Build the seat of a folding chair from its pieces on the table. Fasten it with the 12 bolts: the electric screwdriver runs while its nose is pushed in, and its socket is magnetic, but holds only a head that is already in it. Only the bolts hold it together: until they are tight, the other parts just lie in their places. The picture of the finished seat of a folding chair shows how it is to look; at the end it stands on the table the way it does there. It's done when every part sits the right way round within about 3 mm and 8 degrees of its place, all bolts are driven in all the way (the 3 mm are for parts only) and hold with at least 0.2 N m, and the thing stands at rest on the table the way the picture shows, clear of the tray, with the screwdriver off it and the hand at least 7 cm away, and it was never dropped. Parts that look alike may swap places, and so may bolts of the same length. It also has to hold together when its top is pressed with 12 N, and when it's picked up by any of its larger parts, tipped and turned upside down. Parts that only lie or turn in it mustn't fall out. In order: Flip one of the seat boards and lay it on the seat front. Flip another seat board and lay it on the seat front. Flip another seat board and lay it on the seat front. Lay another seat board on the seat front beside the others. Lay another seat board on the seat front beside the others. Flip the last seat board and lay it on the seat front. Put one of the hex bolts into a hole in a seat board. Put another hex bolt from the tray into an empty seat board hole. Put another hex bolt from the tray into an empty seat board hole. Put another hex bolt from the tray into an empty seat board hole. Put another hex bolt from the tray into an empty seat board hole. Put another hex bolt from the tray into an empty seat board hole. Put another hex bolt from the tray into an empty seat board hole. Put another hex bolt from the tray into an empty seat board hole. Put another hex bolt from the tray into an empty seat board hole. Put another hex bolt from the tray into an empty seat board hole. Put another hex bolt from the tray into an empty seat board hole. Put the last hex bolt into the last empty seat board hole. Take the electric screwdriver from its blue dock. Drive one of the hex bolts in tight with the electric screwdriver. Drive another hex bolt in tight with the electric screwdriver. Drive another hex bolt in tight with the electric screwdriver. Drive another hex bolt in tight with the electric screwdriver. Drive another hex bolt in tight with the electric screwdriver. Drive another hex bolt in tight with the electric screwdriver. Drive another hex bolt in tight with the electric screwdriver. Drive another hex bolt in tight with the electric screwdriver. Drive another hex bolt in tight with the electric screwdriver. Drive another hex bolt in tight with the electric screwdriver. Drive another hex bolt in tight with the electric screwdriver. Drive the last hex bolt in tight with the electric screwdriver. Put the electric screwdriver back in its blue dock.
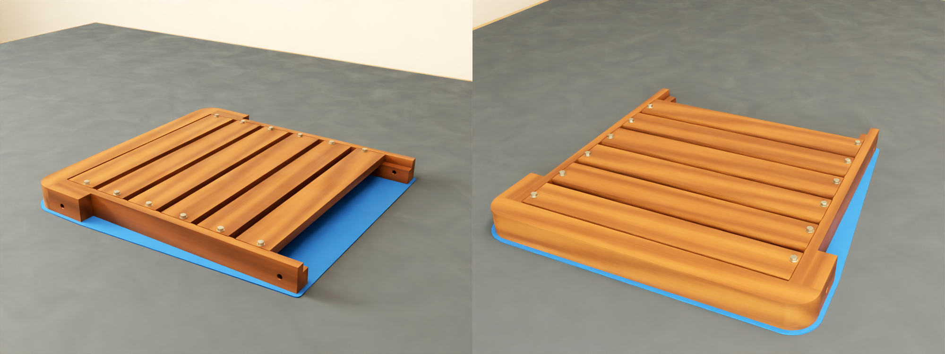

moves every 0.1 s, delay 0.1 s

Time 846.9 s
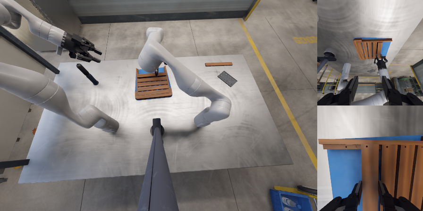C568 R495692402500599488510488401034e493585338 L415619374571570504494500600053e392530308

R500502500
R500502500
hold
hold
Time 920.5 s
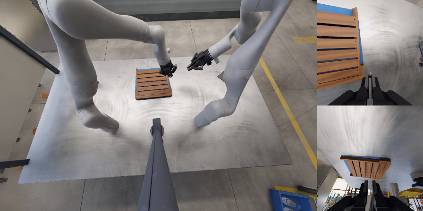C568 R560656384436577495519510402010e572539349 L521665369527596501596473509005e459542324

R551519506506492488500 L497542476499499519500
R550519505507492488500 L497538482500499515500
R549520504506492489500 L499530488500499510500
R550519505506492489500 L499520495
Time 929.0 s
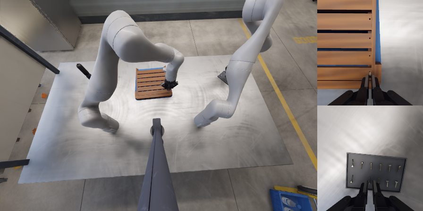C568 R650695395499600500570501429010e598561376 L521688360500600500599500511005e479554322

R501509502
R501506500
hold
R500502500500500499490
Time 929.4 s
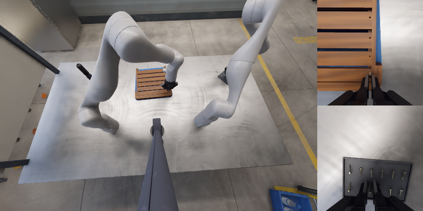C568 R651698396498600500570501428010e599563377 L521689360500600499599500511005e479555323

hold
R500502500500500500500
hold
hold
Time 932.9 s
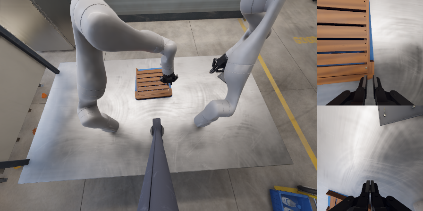C568 R602671391465594498544514411002e579545359 L521671364518598501598482509012e462543322

R448486494496507511500 L499447515502502480500e450480494
R448485494495507511500 L499451515502501481500
R447485495494507511500e487495491 L500462511501501485500
R447485495494507511500 L500475507500501490500
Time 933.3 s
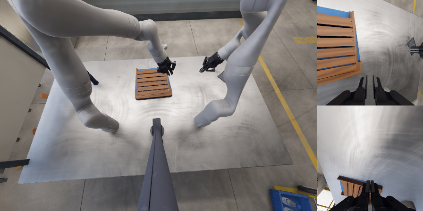C568 R580665388451587496531514406002e575541354 L520649370545589503589455506012e440534320

R448484494494507511500 L501488502
R449484493494507511500 L500496501500500498500
R449485493494507511500
R449486493494507511500 L500500500
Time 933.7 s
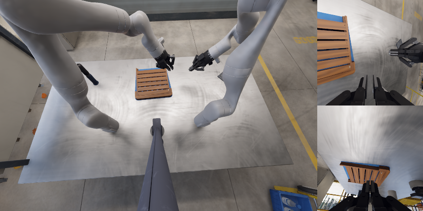C568 R555657385436577494518508402002e569539348 L520642372553585503585447505012e435532319

R449486494494507510500e489497491
R452486495495507509500
R463488496496505508500
R476492498498504506500
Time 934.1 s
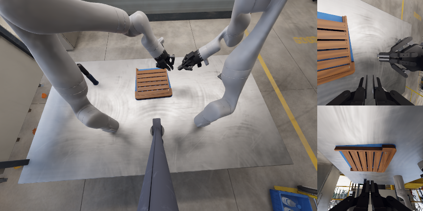C568 R534651383426567495508501400002e565537344 L520642372553585503584447505012e435532319

R488496499499502503500
hold
hold
hold
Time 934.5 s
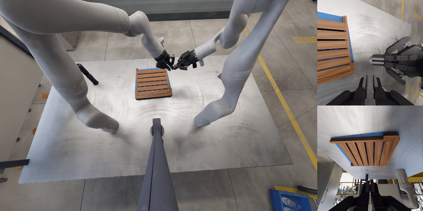C568 R529650382423564496505500400002e565537344 L520642372553585503584447505012e435532319

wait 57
L500500501
L501502507
L503504514
L504507517
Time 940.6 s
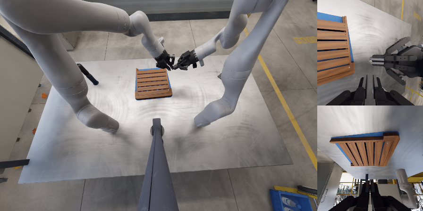C568 R529650382423564496505500400002e565537344 L520642374553585503584447505012e436533321

L505509516
L505508511
L504506504
L502503500500500499500
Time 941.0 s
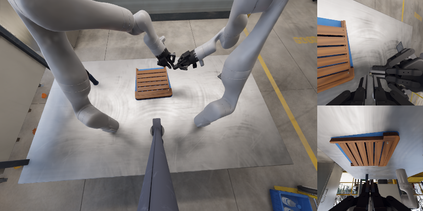C568 R529650382423564496505500400002e565537344 L522645380553585503585447505012e438535326

hold
L500500500
hold
L501499500500500500497
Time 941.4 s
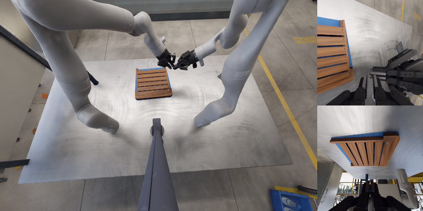C568 R529650382423564496505500400002e565537344 L523646380554584502584446505012e438536327

hold
L500500500
hold
L500500500500500500492
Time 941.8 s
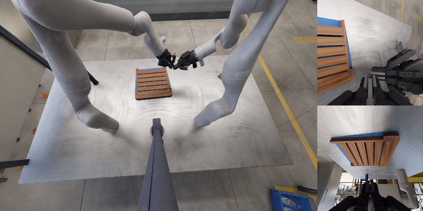C568 R529650382423564496505500400002e565537344 L523646380554584502584446505008e439536327

L500500500
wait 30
R500500500500500500514
R500500500500500500504
hold
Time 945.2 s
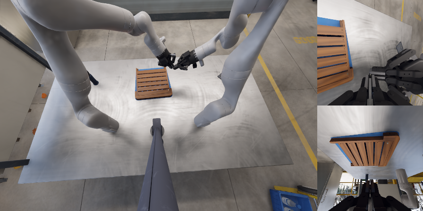C568 R529650382423564496505500400002e565537344 L523646380554584502584446505005e438536327

hold
hold
hold
R501499500
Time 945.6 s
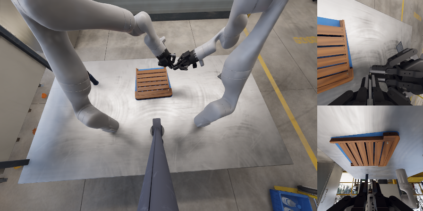C568 R529650382423564496505500400010e565537344 L523646380554584502584446505005e439536327

R507497500
R516496501501500499500 L500501500
R530498502502498497500 L500505498500500503500
R541502503503496495500 L499513496499499507500
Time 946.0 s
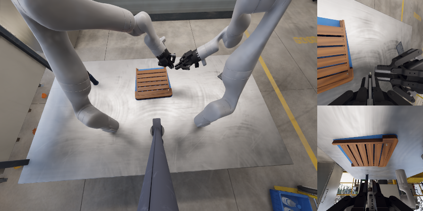C568 R536649382424565496506502400010e568536343 L523647379553585502585447505005e439536327

R549509503504494492500e509504510 L498525494499499512500
R551517502505493490500 L496537492499499516500
R552520503506492489500 L497544490499499520500
R552520504507492489500 L497546489499498522500
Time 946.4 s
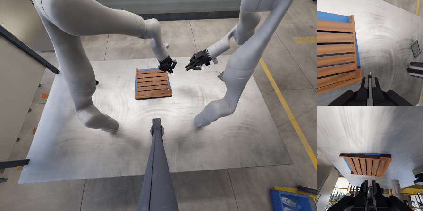C568 R555653383432574495515507401010e571537346 L522658377537593501593463507005e447539327

R552518503506492489500 L496547489499498522500
R552518503506492489500e507506512 L495547490499498521500
R552519503506492488500 L496541492499499516500
R551519503506492488500 L498533494500499511500
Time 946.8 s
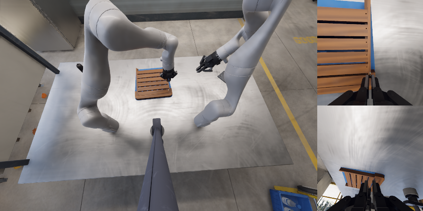C568 R580662385447585496529514405010e576540352 L520679372505600499599495510005e473552327

R550519502506492489500 L500521497500499506500
R551519502505492489500 L500513498
R551518502504491488500
R551518502503491488500e508510514
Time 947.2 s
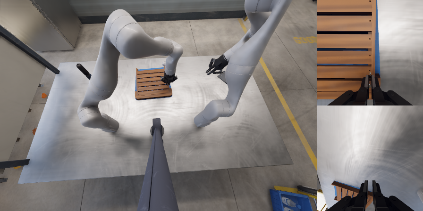C568 R601670386462592497543515411010e581543357 L519686371500600499599500511005e478556328

R552518503503491488500
R551519502503491488500
R551518503503490489500
R551517503503490489500
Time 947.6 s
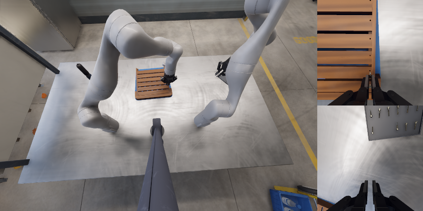C568 R623678387478597497557510419010e587548363 L519686371500600499599500511005e478556328

R552517503503491488500e512512513
R551517503503491488500
R546518502503492489500
R538517502503493491500
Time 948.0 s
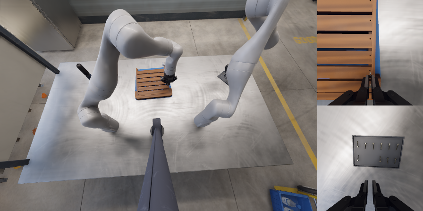C568 R645685388494600499569503427010e594553368 L519686371500600499599500511005e478556328

R523515501
R511510500501498497500
R503505501
hold
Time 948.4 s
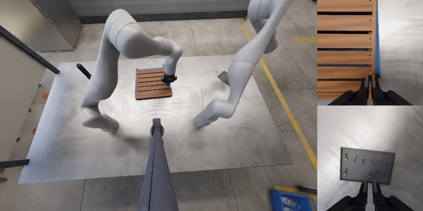C568 R651690388499600500572501431010e598556370 L520686371500600499599500511005e478556328

hold
hold
hold
hold
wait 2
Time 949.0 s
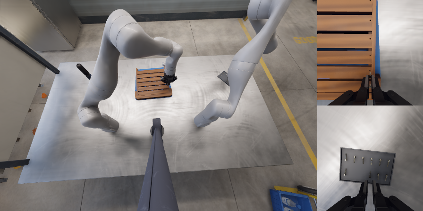C568 R651690388499600500572501431010e597556370 L519686371500600499599500511005e478556328

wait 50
R501502501500501500500 L500502500
R503506503499502500500 L500505499
R506511505499503500500 L499507499
R508514507499504500500 L499506500
R507514506 L500504501
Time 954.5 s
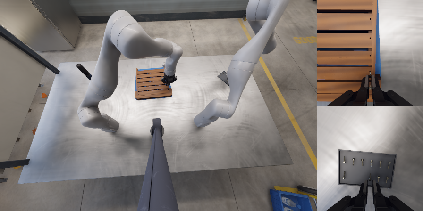C568 R653693390499600499569500428010e599560374 L519688371500600499599500511005e479557328

R502513504500502500500 L500504500
R501509502
R501505501
R501502500
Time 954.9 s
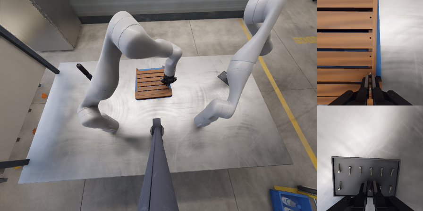C568 R654698391499600499568500426010e601563376 L519689371500600499599500511005e479558329

hold
R500501500500500500490
hold
hold
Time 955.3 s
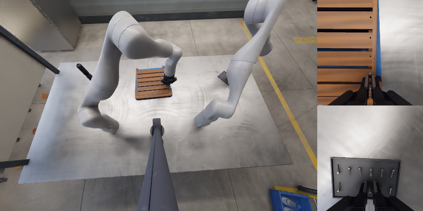C568 R654698392499600499568500426002e601563376 L519689371500600499599500511005e479558329

hold
hold
hold
hold
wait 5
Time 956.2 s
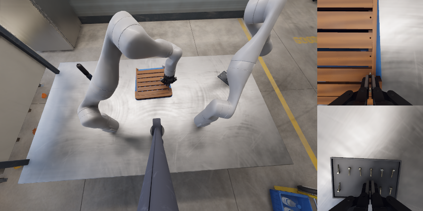C568 R654698391499600499568500426002e601563376 L519689371500600499599500511005e479558329

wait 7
R500499499 L500501500
R500494499 L500502500
R500486500 L500503500
R500475502 L500503500
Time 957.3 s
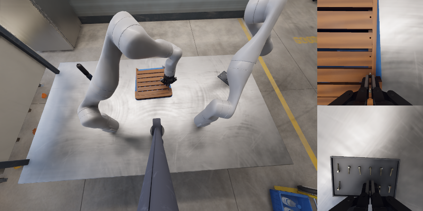C568 R654696391499600499568500426002e600561375 L519690371500600499599500511005e479558329

R495469501500501501500e485486490 L500503500500500500514
R483469500499502503500 L500502500500500500506
R469474499498504506500
R457480498497506508500
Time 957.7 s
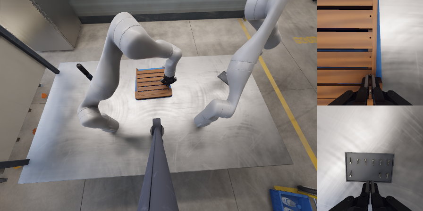C568 R649684391496600499566502425002e595556371 L519690371500600499599500511012e480558329

R449485496497508510500 L500498500
R446487496497508511500 L500494500
R447486496498508511500 L500486501500500498500
R446486496498508511500e484490489 L501474501501501495500
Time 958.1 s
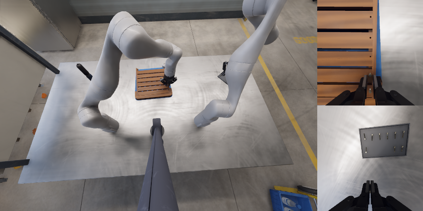C568 R628677390482598497556507418002e587550366 L519689371500600499599500511012e479558329

R445486495497509511500 L501463501501501491500
R446486495497509511500 L501453501501501485500
R446487495497508512500 L498447502501501482500
R446486495497508512500 L500444502501502480500
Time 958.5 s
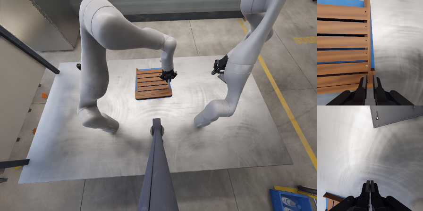C568 R602671387465593496542512410002e579544359 L520669372520598501598480509012e460543326

R446485495497508511500 L501446501501502479500
R446485495496507511500 L500448502502501480500e450478487
R446486494495507511500 L500451502502501482500
R448485495494507511500e487495491 L501464501501501486500
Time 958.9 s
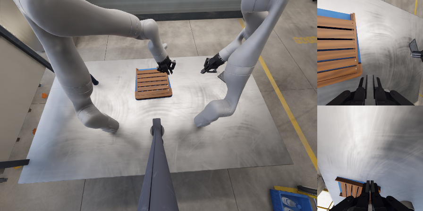C568 R579665385450587496530512405002e575541353 L520647372547588503588453506012e439534320

R448484496495507511500 L501479501500501491500
R448485497494507511500 L501492500
R447485497494507511500
R447484496495506511500
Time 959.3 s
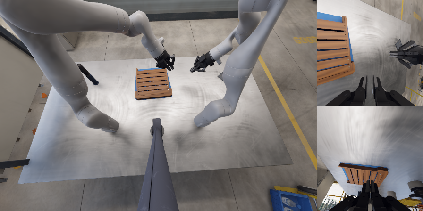C568 R559659384438579494519508402002e571539349 L520641372553584503584446505012e435532319

R448484496495507511500
R448485496495507510500e489497491
R453486496495506509500
R465489497497504507500
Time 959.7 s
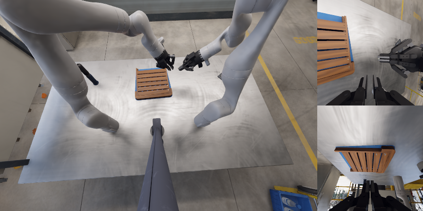C568 R535652382426567495508501400002e565537344 L520641372554584503584446505012e435532319

R479493499498503505500
R491497500
hold
hold
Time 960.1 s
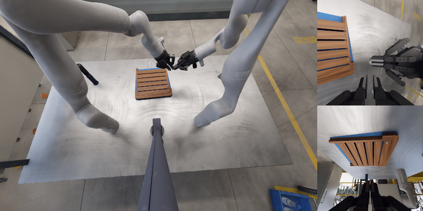C568 R529650381423564496505500400002e565537343 L520641372554584503584446505012e435532319

hold
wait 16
L501502506
L503505512
L504509515
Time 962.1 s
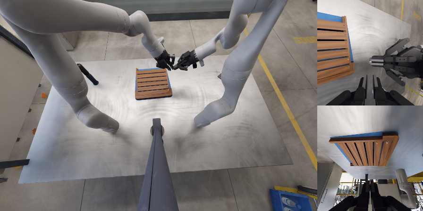C568 R529650382423564496505500400002e565537343 L521642374554584503584446505012e436533321

L505510513
L505508509
L504506504
L503503501
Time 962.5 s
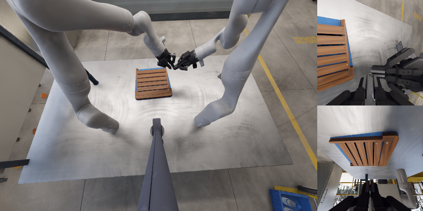C568 R529650382423564496505500400002e565537343 L523646379553585502584447505012e438535326

hold
hold
L500500500500500500497
hold
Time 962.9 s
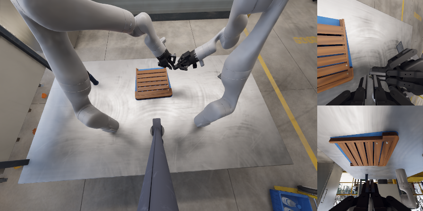C568 R529650382423564496505500400002e565537343 L523646379553584503584446505012e439535326

hold
L500500500
L500500500500500500492
hold
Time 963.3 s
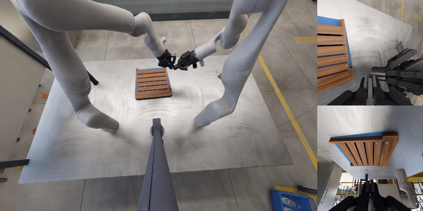C568 R529650382423564496505500400002e565537343 L523646379553584503584446505005e439535326

L500500500
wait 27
R500500500500500500514
R500500500500500500504
hold
